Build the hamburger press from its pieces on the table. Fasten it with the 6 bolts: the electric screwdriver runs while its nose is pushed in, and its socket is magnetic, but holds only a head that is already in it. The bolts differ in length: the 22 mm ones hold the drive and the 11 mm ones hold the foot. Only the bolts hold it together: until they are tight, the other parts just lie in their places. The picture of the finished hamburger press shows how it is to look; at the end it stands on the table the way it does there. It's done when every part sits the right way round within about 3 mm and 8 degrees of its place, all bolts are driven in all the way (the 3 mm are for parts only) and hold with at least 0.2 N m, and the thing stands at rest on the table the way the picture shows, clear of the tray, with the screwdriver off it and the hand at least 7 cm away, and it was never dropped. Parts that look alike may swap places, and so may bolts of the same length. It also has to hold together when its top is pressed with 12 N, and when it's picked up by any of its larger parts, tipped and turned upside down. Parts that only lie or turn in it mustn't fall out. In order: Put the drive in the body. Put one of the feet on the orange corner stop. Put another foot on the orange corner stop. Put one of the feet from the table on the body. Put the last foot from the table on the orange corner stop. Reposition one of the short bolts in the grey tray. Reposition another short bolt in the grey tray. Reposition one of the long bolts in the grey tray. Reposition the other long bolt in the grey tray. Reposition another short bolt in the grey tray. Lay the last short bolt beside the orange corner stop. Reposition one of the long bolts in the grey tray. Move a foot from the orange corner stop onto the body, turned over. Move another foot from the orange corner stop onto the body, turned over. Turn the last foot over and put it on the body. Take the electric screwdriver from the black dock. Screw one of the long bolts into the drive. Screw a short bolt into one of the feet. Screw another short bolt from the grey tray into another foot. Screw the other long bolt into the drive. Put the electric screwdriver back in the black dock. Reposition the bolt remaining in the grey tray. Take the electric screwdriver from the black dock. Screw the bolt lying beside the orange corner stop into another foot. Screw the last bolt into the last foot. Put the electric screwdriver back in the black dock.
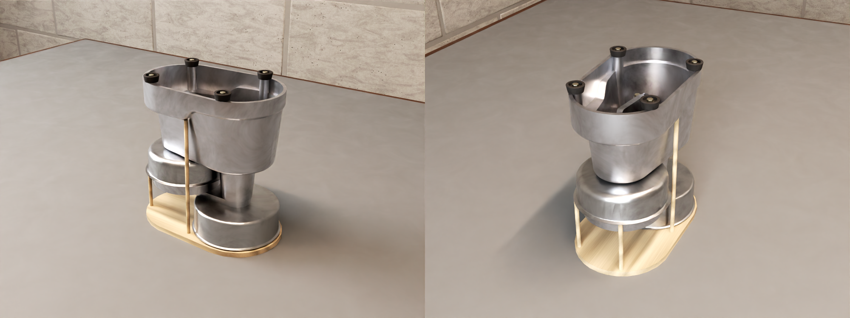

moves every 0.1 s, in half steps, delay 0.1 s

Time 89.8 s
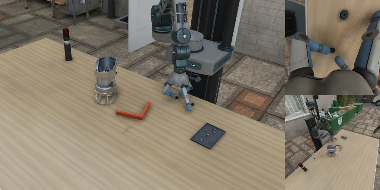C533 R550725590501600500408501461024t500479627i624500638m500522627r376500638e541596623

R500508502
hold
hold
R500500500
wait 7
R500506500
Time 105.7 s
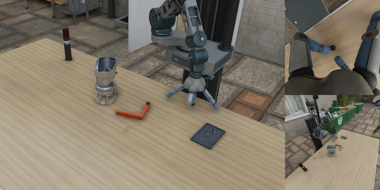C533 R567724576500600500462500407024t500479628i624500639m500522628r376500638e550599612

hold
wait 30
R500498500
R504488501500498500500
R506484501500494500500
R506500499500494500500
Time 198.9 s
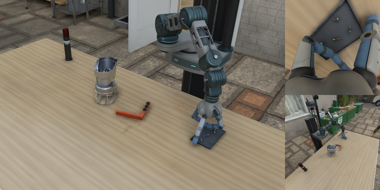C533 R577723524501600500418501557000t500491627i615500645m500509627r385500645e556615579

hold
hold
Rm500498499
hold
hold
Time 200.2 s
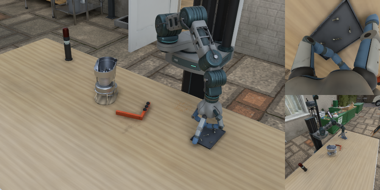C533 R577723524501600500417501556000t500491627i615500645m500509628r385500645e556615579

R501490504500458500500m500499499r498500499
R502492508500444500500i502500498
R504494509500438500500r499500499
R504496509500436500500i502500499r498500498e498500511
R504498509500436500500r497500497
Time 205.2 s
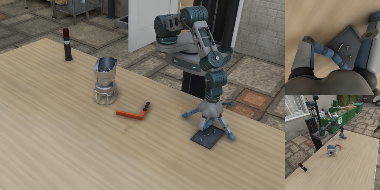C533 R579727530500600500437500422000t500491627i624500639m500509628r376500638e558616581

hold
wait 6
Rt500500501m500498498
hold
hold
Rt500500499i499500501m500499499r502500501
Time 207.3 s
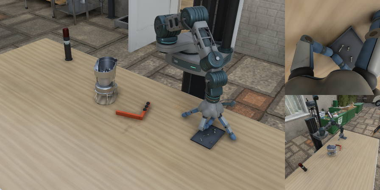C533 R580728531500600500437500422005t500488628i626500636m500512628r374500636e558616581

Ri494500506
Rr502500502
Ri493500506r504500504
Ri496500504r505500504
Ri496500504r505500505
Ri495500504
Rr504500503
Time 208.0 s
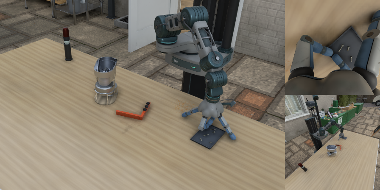C533 R580728531500600500437500422005t500488628i625500637m500512628r374500636e558616581

Rr506500505
Ri497500503r506500506
Ri498500502
hold
Ri494500506r507500506
Ri495500505
Ri493500506
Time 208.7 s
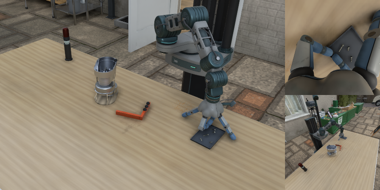C533 R579728531500600500437500422005t500488628i626500636m500512628r375500637e558616581

Ri492500507r508500507
Ri492500507r505500505
Ri492500507
Ri493500506r508500507
Ri493500506
hold
Ri493500505r509500507
Rr509500508
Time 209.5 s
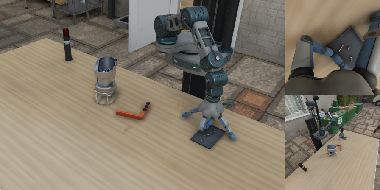C533 R580728531500600500437500422005t500488628i625500637m500512628r375500637e558616581

Ri491500507
Rr511500510
Ri490500508r510500508
Ri489500509r510500507
Ri488500510r509500507
Ri487500511
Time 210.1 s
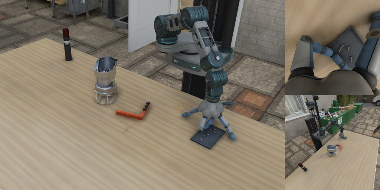C533 R580727531500600500437500422005t500488628i624500638m500512628r375500638e558616581

Ri491500507r511500509
Ri488500509
Ri487500510r512500510
Ri488500509r513500510
Rr514500511
Rr515500512
Rr515500512
Ri489500508r517500513
hold
Rr517500513
Ri485500511
Ri491500508r517500513
Ri485500511r516500512
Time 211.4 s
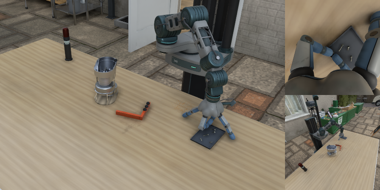C533 R580727531500600500437500422005t500488628i622500639m500512628r377500639e558615581

Ri489500508
Ri487500509r515500511
Ri486500510
Ri490500508
Ri486500511r516500512
Ri490500508
Ri488500509
Ri487500509
hold
Ri488500509r515500511
R498512502i489500508
hold
Ri489500508r516500512
hold
Ri490500508
Rr515500511
hold
Ri488500509
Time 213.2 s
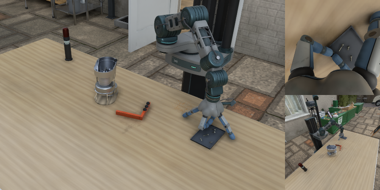C533 R580727531500600500437500422005t500488628i621500640m500512628r378500640e558615581

Rr515500511
Ri485500511
hold
hold
Ri488500509
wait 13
R500510502
R500498502
R500486502500494500500
R501476496500478500500i489500508r514500510
R505470487500462498500i492500505m500501500r509500506
R505470478500448498500i506500496r495500497
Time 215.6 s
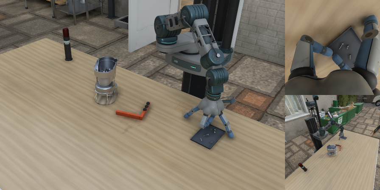C533 R580724531500600500443500418005t500488628i611500648m500512628r390500649e558614582

R504476474500440500500i513500491r488500492
R506482472500436500500i514500490r487500490
R509488469500436500500
R509494467500440502500i504500496r494500494
R509502469500450502500r495500496
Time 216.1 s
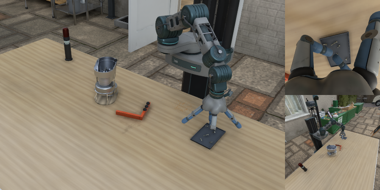C533 R581718524501600500493500400006t500488628i622500640m500513628r381500642e558613580

R510512479500470500500e507522486
R506518492
R502514500
hold
hold
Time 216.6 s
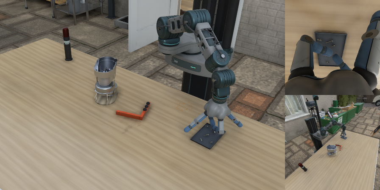C533 R583720520500600501517501401006t500488628i624500638m500513628r376500638e560618576

hold
hold
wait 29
R504506501
R509516504
R512524506
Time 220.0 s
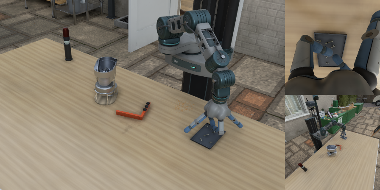C533 R583721520500600501517501401006t500488628i624500638m500513628r376500638e560618576

R510524506500498500500
R503522505
R501520504
R498518502
R500518500i501500499
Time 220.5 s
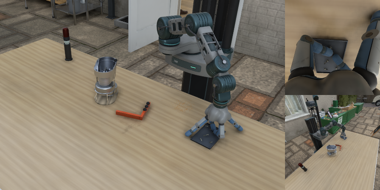C533 R585727521500600500518500402006t500488628i624500638m500513628r376500638e562621575

Ri501500499
R498514500
hold
hold
Ri498500502r503500502
Ri497500503r503500503
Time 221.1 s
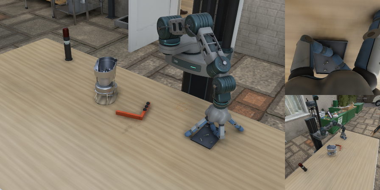C533 R585728521500600500517500402006t500488628i627500635m500513628r374500636e562621575

hold
Ri496500503
Ri496500504r505500504
Ri494500505r504500503
Rr505500504
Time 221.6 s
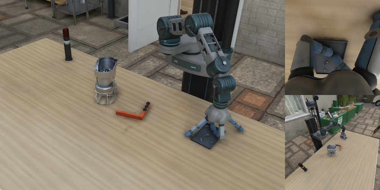C533 R585728521500600500517500402006t500488628i627500635m500513628r373500636e562621575

Ri492500507
Ri494500505r506500506
Ri493500506
Ri494500505r507500507
Ri495500505
Ri495500505r508500508
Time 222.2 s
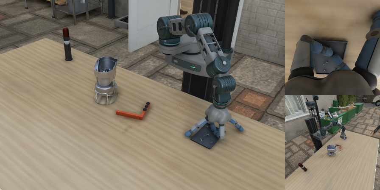C533 R585728521500600500518500402006t500488628i626500636m500513628r373500635e562621575

Ri494500506r509500508
Ri491500508
Ri490500509
Ri489500510r509500507
Ri488500510r509500508
Ri488500510r510500508
Ri488500511r509500508
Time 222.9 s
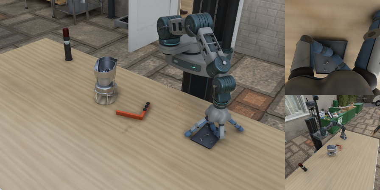C533 R585728521500600500518500402006t500488628i626500636m500513628r374500636e562621575

Ri488500511
Ri487500511r510500509
hold
Rr511500510
Ri488500510r512500510
Ri487500511r513500511
hold
Rt500505500i492500507m500495500r508500507
Ri497500503r503500503
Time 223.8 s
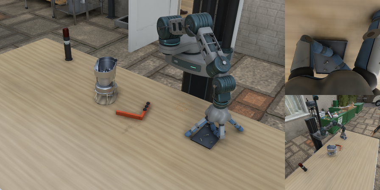C533 R585728521500600500517500402006t500488628i626500637m500513628r374500636e562621575

Rt500505500i498500502m500495500r502500502
Rt500501499m500499499r503500503
Ri495500504m500499498r506500505
Ri494500505r506500506
R498510502i494500506
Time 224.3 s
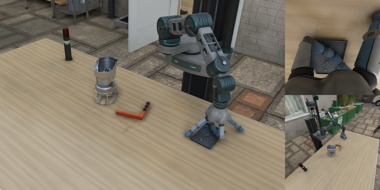C533 R585728521500600500517500402000t500492628i627500635m500510628r373500635e562621575

R498506502i494500505
R498500500r507500506
R498492500i494500506r507500506
R498484500i494500506
R498480502r507500506
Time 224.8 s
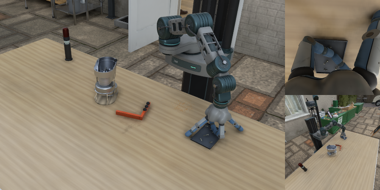C533 R585727521500600500518500402000t500492628i624500638m500510627r377500639e562620575

R500480502
R500488500r504500503
hold
hold
hold
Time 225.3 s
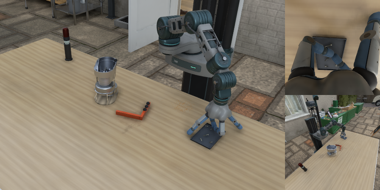C533 R585723521500600501517501402000t500492628i620500642m500510627r385500645e562618576

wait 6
Rm500499500
hold
Rt500501499
hold
hold
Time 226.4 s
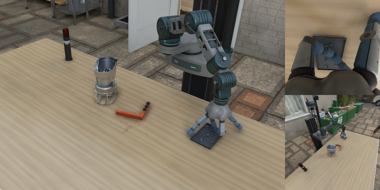C533 R585723521500600501517501402000t500492627i620500642m500510628r385500645e562618576

Rm500498499
hold
hold
hold
hold
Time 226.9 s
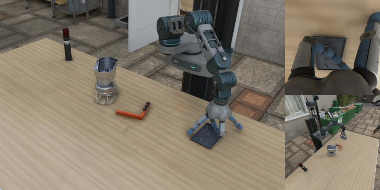C533 R585723521500600501517501402000t500492627i620500642m500510628r385500645e562618576

Rm500498498
hold
hold
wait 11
R498496500500504500500t500501500
R496488501500510500500r499500500
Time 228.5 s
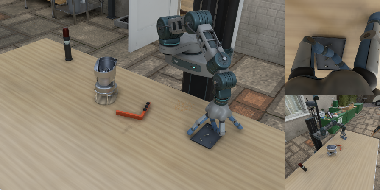C533 R585723521500600501518501402000t500492628i620500642m500509628r385500645e562618576

R489484505500522500500r499500499
R481484506500540500500r498500499
R475490506500552500500i501500499r498500498
R474496504500556500500r496500497e483496508
R474500504500558500500m500499499
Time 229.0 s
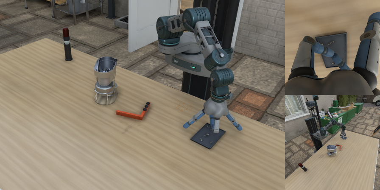C533 R581720522500600500491500400000t500492628i620500642m500509628r383500644e559615578

R474502504500558500500
R474506504500556500500
R476512503500548500500r499500499
R480518502500534500500
R490522500500516500500
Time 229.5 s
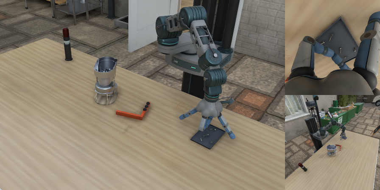C533 R575722523500600500443500418000t500492628i621500641m500510628r380500641e556615578

R498518500
hold
R500502500
Ri501500499
hold
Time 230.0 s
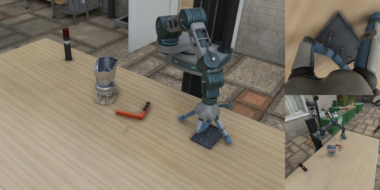C533 R574725523500600500437500422000t500492628i621500641m500510628r379500641e555616577

hold
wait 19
R500502500
R500510502
R500516502
R498518502
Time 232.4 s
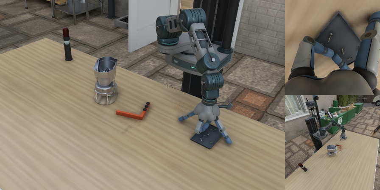C533 R574726523500600500438500422000t500492628i621500641m500510628r379500641e555617577

R498516502
Rt500501499
hold
hold
hold
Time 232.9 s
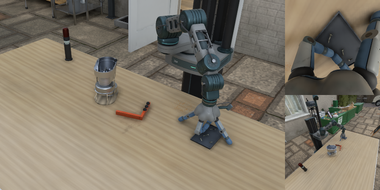C533 R574727523500600500438500422000t500492628i623500639m500510628r377500639e556618577

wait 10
Ri499500500m500499499r501500501
Rt500500499
Rt500499500m500501500r501500500
Rt500497500m500504500r501500500
Rt500497500m500503500r501500501
Ri499500501r497500497
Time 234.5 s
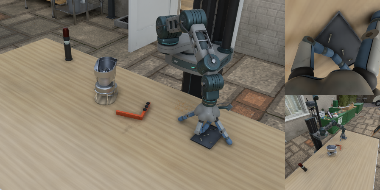C533 R574727523500600500438500422001t500491628i624500638m500511628r376500638e556618577

Rr502500502
Rr502500502
Ri498500502r502500502
Rr503500503
Ri497500503
Rr504500504
Rr505500504
Ri496500503r506500505
Ri496500504
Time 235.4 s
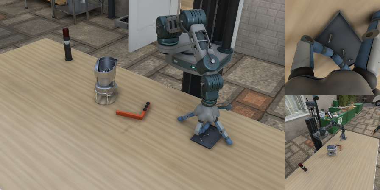C533 R574728523501600500438500422005t500488628i625500638m500512628r373500636e555618577

Rr507500507
Rr508500507
Ri495500505r508500508
Ri495500505r507500506
Rr506500505
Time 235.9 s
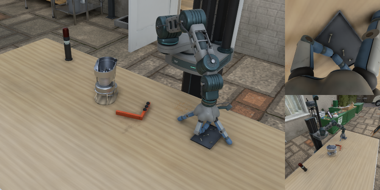C533 R574728523500600500438500422005t500488628i625500638m500512628r374500636e555618577

Ri494500505r509500508
Rr510500508
Ri494500506r510500509
hold
Ri495500505
Ri493500507r511500509
hold
Ri492500507r511500509
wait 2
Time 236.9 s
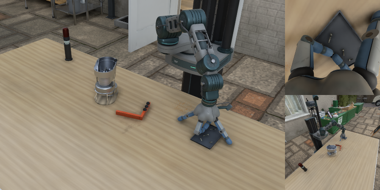C533 R574727523500600500438500422005t500488628i624500638m500512628r375500637e556618577

Ri492500507
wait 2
Rr512500510
Ri491500507
hold
Ri491500508
Ri493500507
hold
Ri490500508r513500510
hold
Ri490500508r514500511
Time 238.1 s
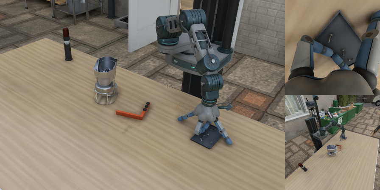C533 R574727523500600500438500422005t500488628i624500638m500512628r375500637e556618577

Ri489500509r517500513
Ri492500507r518500514
Rr519500514
Ri491500508
Ri489500509r517500513
hold
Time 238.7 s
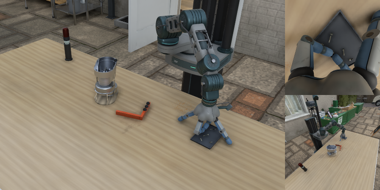C533 R574727523500600500438500422005t500488628i624500638m500512628r377500639e556618577

Ri488500510
Rr518500513
Ri488500510r517500512
hold
Rr515500511
Rr513500510
hold
Rr513500510
Ri490500508r514500510
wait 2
Ri490500508r512500509
Rr511500508
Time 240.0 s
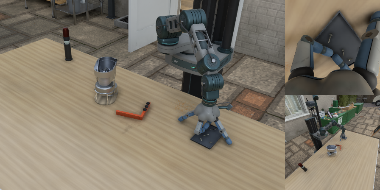C533 R574727523500600500438500422005t500488628i623500639m500512628r377500639e556618577

hold
Rr516500512
Rr509500507
Rr516500512
Rr510500508
Ri489500508r516500512
Rr511500508
Ri488500509
Ri489500509
Ri488500510r510500508
Rr516500512
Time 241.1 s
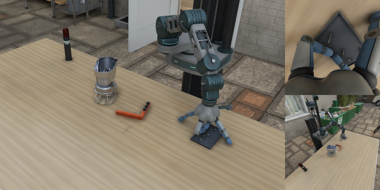C533 R574727523500600500438500422005t500488628i623500639m500512628r377500638e556618577

hold
Ri490500507r510500508
Rr515500511
Rr510500508
Ri488500509r516500512
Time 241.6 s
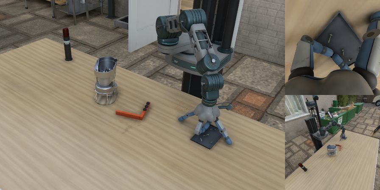C533 R574727523500600500438500422005t500488628i622500639m500512628r377500639e556618577

Ri487500510r510500508
Ri486500511r511500508
Ri485500511r511500509
Ri484500512r511500509
Rr511500508
Rr513500510
Ri484500512
Rr516500512
Ri483500512r511500509
Ri484500511r512500509
Ri485500511
Ri486500509
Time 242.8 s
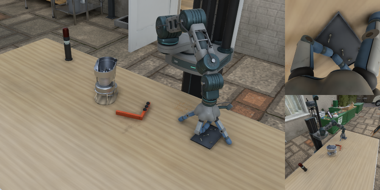C533 R574727523501600499438500422005t500488628i620500641m500512628r377500638e556617577

R497512505r512500509
R497502505r516500512
R497490505t500499500i489500508r511500508
R503478505502488500500r514500510
R512470506502474500500i493500505r509500506e499490515
R520466506500458500500i503500498r497500499
